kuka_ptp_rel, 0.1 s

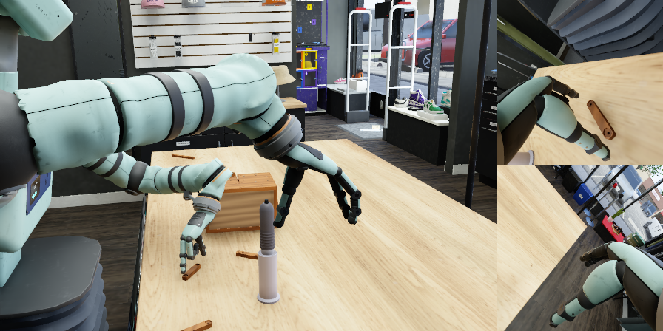R joints 102 93 -80 109 -118 74 -156, 544 -330 296, 0 0 -100, 100 0 0, 81, tips 13 -10 103, 18 89 104, 3 89 105. L joints 42 39 -36 104 121 -109 -32, 390 106 34, 0 -1 -100, 54 84 -1, 59, tips 13 9 104, 13 -87 105, 5 -37 62. Torso joints 203. Base. Camera 357 -921 543, 16 95 -27, 98 -17 -3

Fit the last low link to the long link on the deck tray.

L: PTP_REL {A1 -0.44, A2 -0.20, A3 -0.04, A4 -0.21, A5 -0.52, A6 0.16, A7 -0.49}
L: GRIP(59.0)
